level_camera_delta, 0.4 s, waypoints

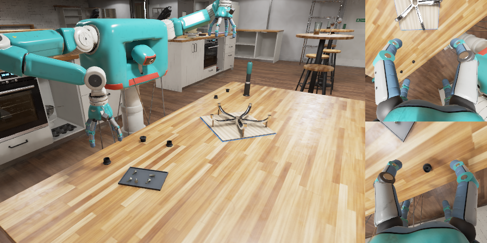R -289 397 759, -1 100 0, -96 -1 29, 117, tips 0 -65 124, 65 0 124, 0 65 124, -65 0 124. L 199 80 1267, -6 100 -2, -50 -5 -87, 117, tips 0 65 124, 65 0 124, 0 -65 124, -65 0 124. Base. Camera 512, 0 41 91, 100 0 0

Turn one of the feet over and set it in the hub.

R501545499500500500473t500511499i482500499m500482499r518500499 L467553441485468528473t500489500i483500500m500517500r517500500
